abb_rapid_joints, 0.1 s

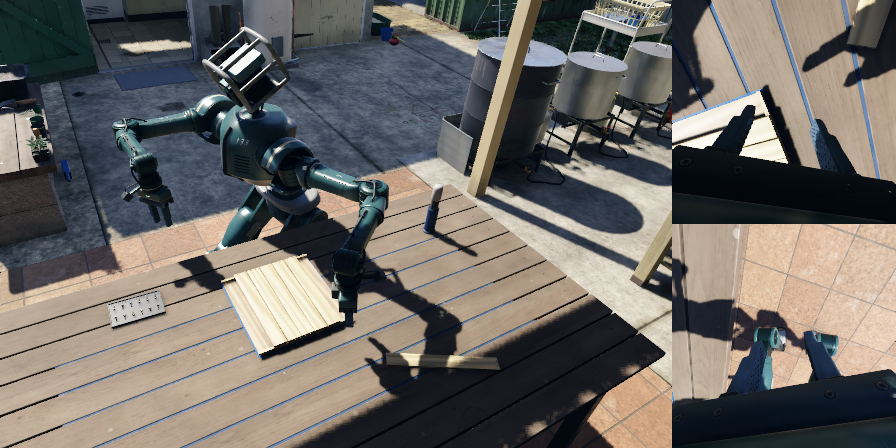R joints 88 21 -82 101 93 -89 64, 409 0 95, -4 15 -99, 28 -95 -15, 47. L joints 71 106 -74 79 91 -98 105, 211 684 93, -17 -1 -99, 73 67 -13, 66. Torso joints 258. Base. Camera 912 1283 1104, -57 -55 -61, -73 68 6
T_ROB_R: MoveAbsJ [87.7,20.6,-82.3,100.9,93.1,-89.4,64.1], vmax, fine, tool0;
T_ROB_R: g_MoveTo 46.5;
T_ROB_L: MoveAbsJ [71.0,106.0,-73.6,78.6,91.4,-98.2,105.4], vmax, fine, tool0;
T_ROB_L: g_MoveTo 66.4;
Set_torso [257.5];
Set_base [0.0,0.0,0.0];

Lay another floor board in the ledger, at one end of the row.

T_ROB_R: MoveAbsJ [87.8,20.7,-82.2,100.9,93.2,-89.5,64.1], vmax, fine, tool0;
T_ROB_L: MoveAbsJ [67.8,103.4,-74.2,71.7,83.7,-94.1,102.8], vmax, fine, tool0;
Set_base [0.1,0.0,0.0];
